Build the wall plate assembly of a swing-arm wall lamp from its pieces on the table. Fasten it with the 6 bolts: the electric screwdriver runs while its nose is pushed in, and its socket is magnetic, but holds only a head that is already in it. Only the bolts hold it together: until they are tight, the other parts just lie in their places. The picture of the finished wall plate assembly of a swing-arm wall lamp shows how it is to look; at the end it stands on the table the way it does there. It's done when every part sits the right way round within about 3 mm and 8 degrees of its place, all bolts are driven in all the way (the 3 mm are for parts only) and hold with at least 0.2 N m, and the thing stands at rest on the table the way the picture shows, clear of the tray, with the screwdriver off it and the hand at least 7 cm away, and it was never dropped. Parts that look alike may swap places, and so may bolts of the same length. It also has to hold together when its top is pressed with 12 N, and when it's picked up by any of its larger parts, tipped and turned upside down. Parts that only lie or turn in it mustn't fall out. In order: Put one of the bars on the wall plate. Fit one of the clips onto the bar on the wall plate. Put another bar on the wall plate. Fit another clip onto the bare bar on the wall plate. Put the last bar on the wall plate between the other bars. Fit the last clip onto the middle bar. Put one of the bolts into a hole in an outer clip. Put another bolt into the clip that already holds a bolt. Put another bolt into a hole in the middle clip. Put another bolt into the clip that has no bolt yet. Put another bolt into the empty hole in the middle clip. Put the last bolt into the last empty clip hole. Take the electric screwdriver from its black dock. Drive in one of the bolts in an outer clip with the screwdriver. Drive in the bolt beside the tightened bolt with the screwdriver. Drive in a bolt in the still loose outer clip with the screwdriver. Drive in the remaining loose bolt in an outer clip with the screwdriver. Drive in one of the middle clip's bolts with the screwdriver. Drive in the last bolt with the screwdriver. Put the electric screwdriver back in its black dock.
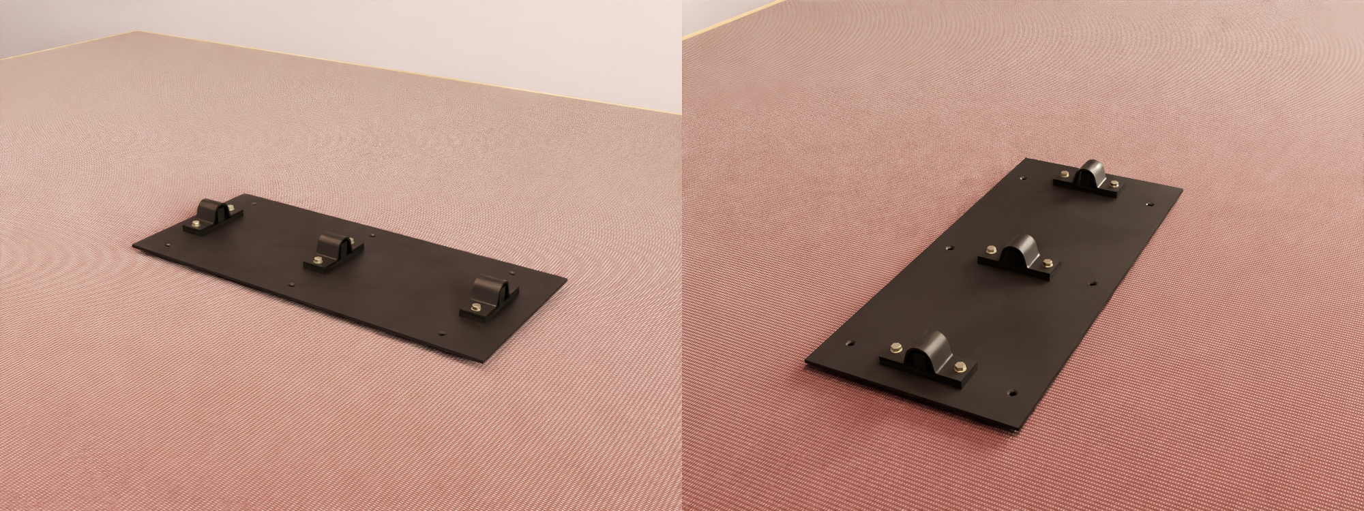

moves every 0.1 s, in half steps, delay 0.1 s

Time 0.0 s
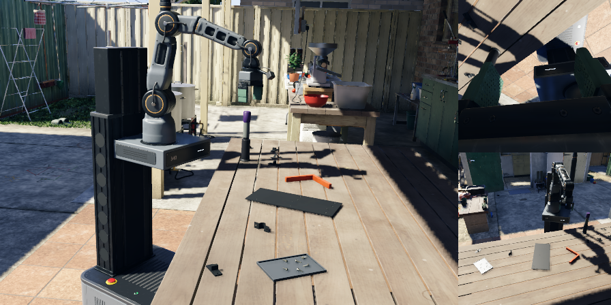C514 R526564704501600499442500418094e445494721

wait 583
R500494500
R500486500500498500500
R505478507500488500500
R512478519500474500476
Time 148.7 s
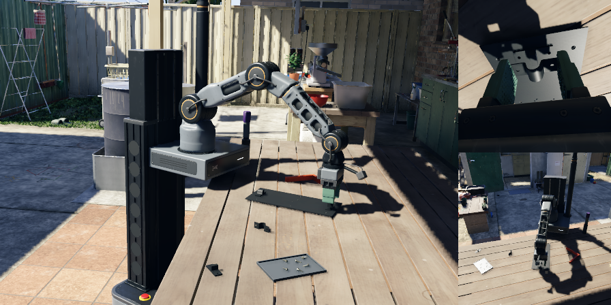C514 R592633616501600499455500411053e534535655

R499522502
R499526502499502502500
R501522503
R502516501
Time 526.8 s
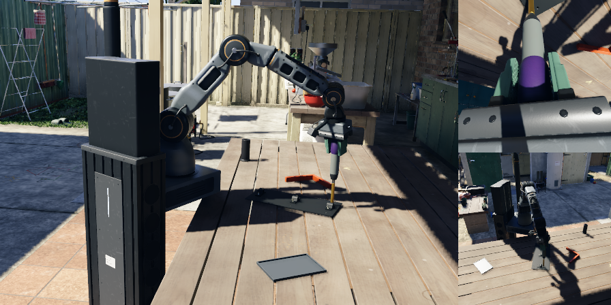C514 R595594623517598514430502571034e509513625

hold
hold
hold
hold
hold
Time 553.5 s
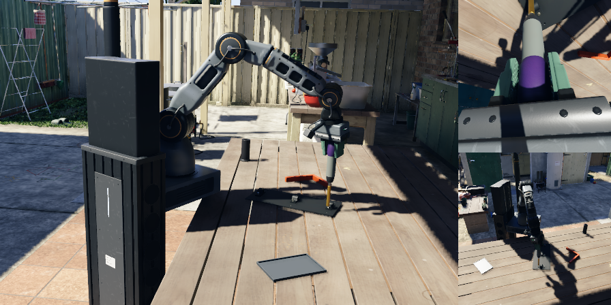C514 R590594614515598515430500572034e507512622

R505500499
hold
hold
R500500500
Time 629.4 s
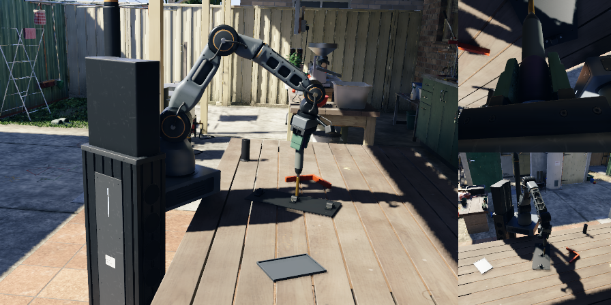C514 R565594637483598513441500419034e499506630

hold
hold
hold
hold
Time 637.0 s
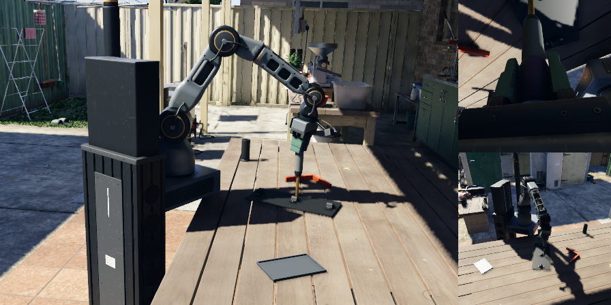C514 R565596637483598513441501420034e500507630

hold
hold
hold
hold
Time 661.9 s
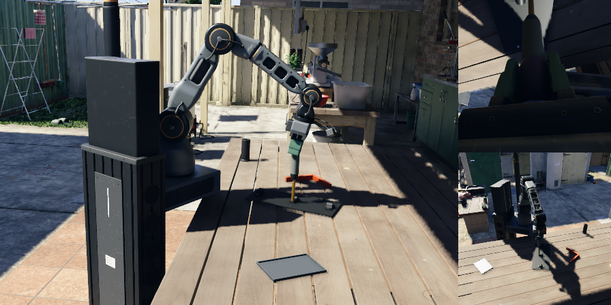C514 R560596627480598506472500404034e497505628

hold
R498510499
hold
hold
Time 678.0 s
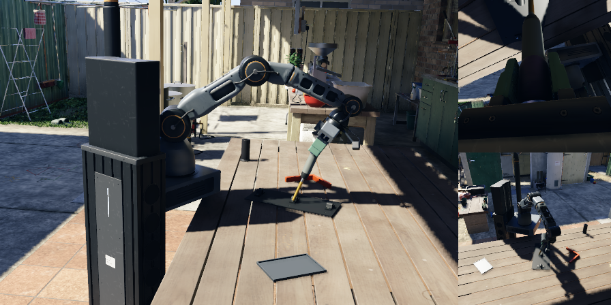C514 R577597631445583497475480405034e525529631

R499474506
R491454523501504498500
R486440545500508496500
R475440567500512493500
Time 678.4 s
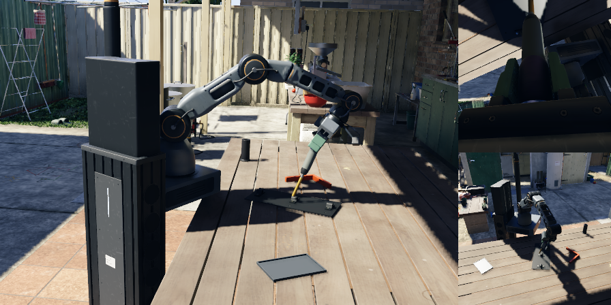C514 R576592633445583498474480406034e523527632

R468450583500512493500
R466456591500512493500
R465462593500512493500
R465466593500512493500
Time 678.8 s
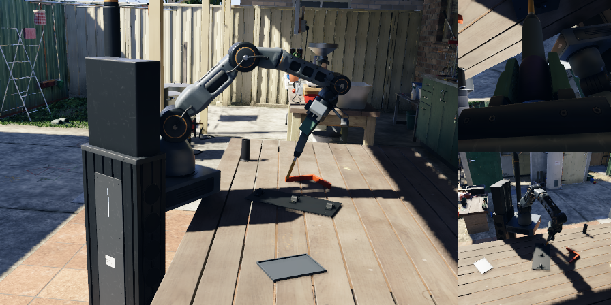C514 R570581649450586502465482408034e514518637

R465470593500512493500
R464470594500512493500
R464470597500512493500
R463470599500510493500
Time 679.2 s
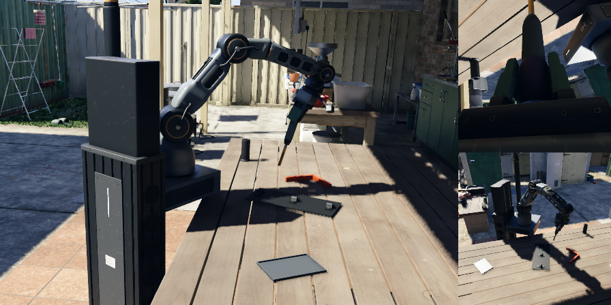C514 R563575669455589506456484412034e506512643

R465472600500510493500
R462476601501512494500
R462480601501512494500
R464480602500510493500
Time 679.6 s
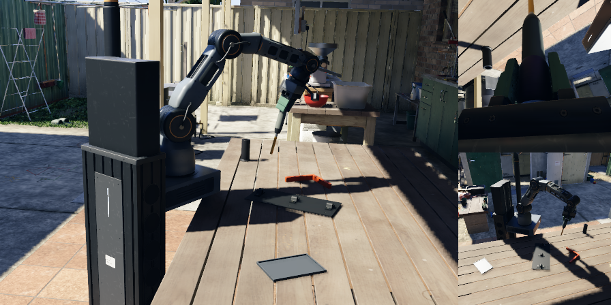C514 R555569690461591509448486416034e500509649

R464480602501510491500
R464484602501512491500
R466484603500512493500
R467484601501512494500
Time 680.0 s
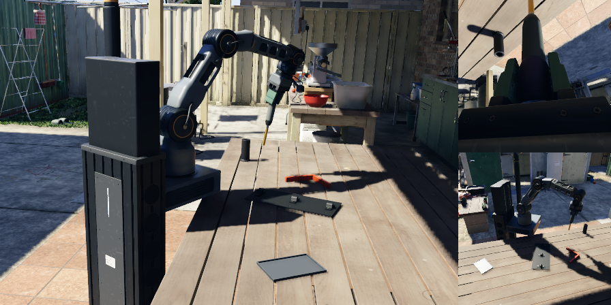C514 R546566712467594512441489420034e496509656

R465486600501510494500
R463486596500510493500
R463492599500512493500
R466496598501512491500
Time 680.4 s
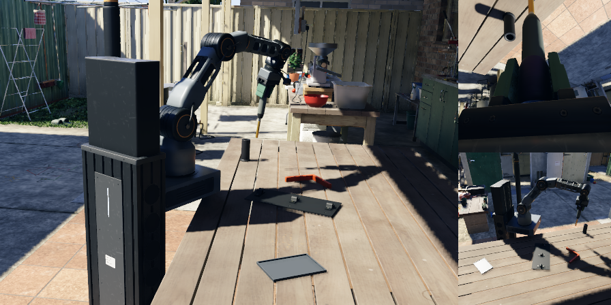C514 R539563733473595514434492425034e494513665

R465498595501512491500
R463498596501512491500
R463504596501514491500
R466514591501514491500
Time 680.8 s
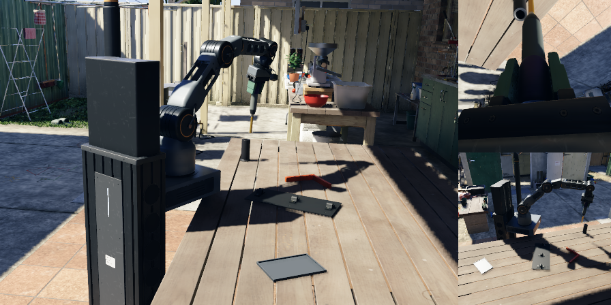C514 R531562754480597516427496431034e493520677

R475524575500512493500
R486526548501508494500
R494522522
R500510504
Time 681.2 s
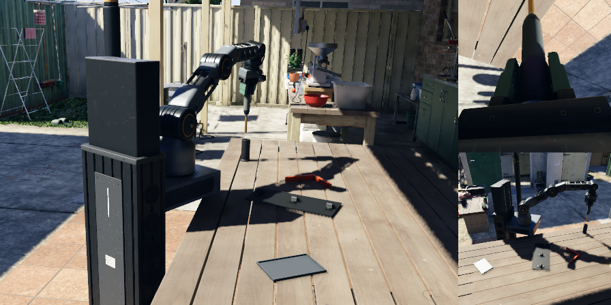C514 R525567770486597518422500438034e492531687

hold
hold
hold
hold
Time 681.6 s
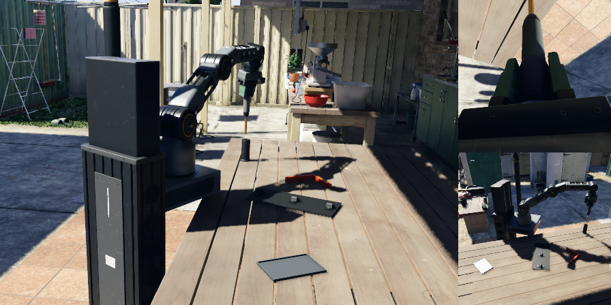C514 R524568770487597518422501438034e492531688

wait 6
R500504496
R502514489
R502518489
R501518494
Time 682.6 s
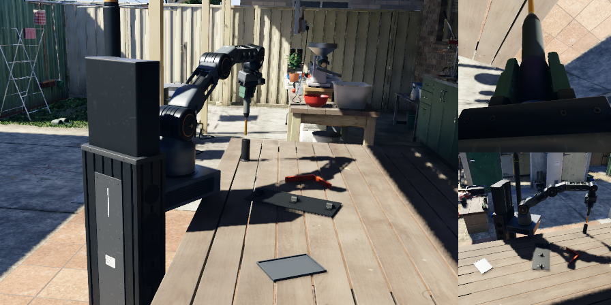C514 R525570769487597518422501438034e491530687

R499518497
R498520499
R498512499
R500504500
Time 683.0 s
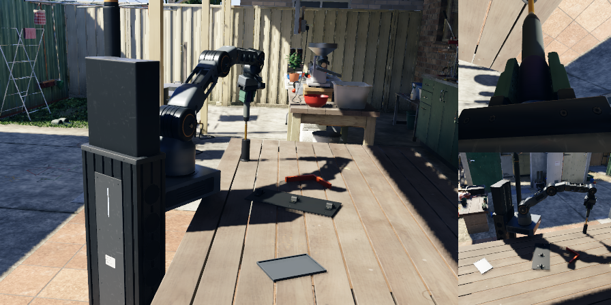C514 R525574769487597518422501438034e491528686

hold
hold
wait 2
R498506499
R499522497
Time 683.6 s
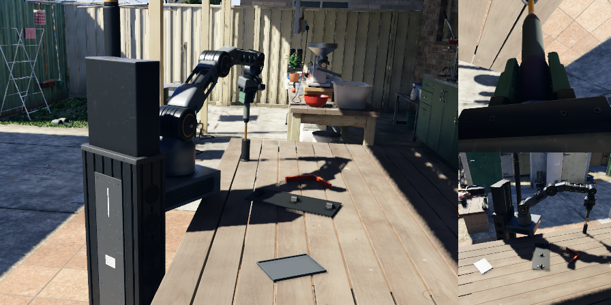C514 R525575769487597518422501438034e491528686

R499538497
R501548498
R501552498
R501552498
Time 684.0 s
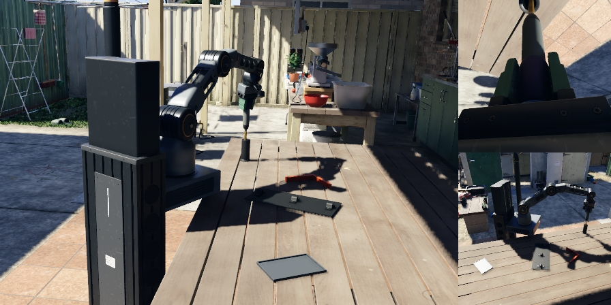C514 R525584769487597518422501438034e491528686

R501546498
R500538500
R500528500
R500520500
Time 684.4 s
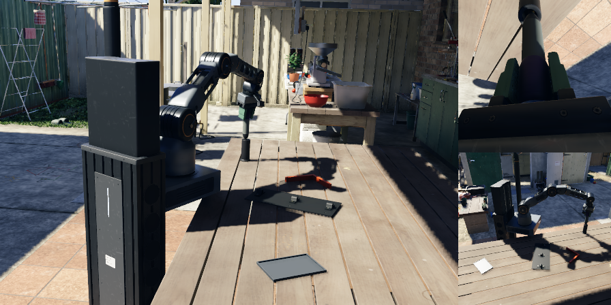C514 R525594769487597518422501438034e492530686

R500512500
R498510499
R498506499
hold
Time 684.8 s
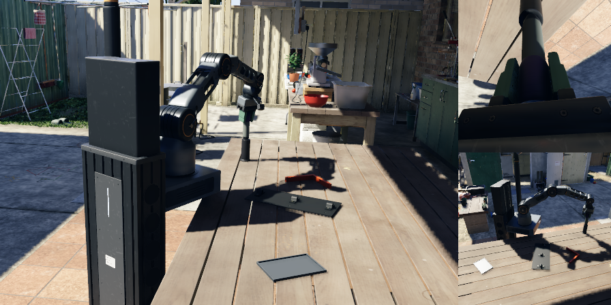C514 R525597769488597519422502438034e492530687

hold
R498500496
hold
hold
hold
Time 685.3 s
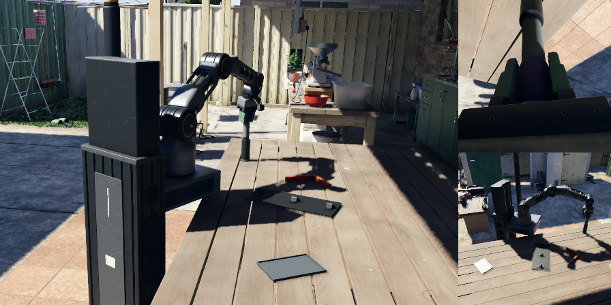C514 R525597769488597519422502438034e492530687

R497502498497500501522
hold
hold
hold
hold
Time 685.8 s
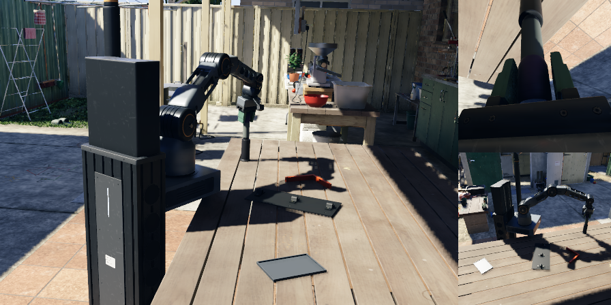C514 R525597769488598518422502438044e492530687

hold
R500494500
R500464500
R503436499
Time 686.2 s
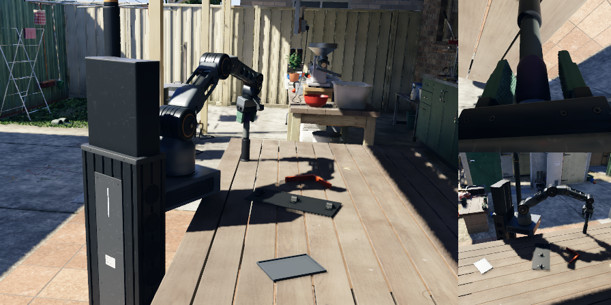C514 R524597768488598518422501438056e492530687

R501426498
R501436498
R500448500
R500456500
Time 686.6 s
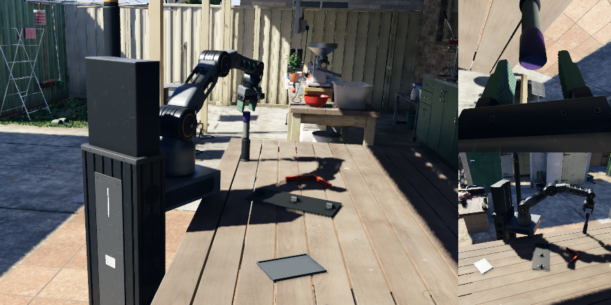C514 R525583768488598518422502438056e491528685

R500470500
R500482500
R500492500
hold
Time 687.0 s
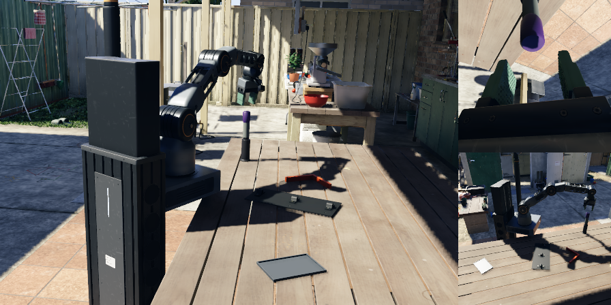C514 R525576768488598518422502438056e491528685

hold
hold
hold
hold
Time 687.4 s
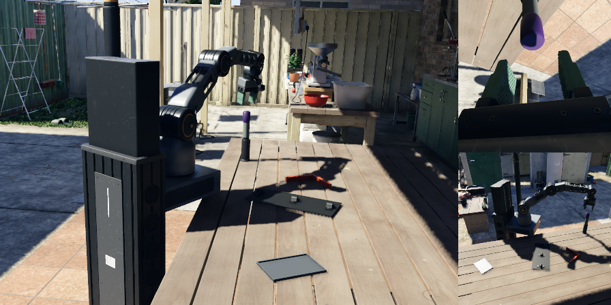C514 R525576768488598518422501438056e491528685

hold
hold
hold
hold
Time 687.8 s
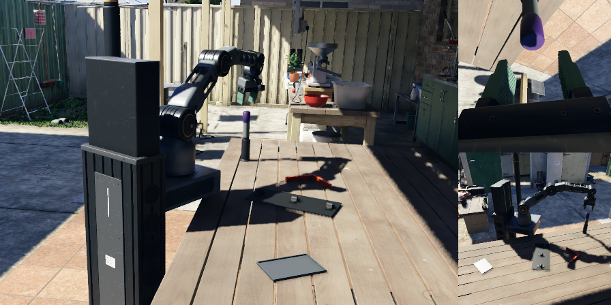C514 R525576768488598518422501438056e491528685

done
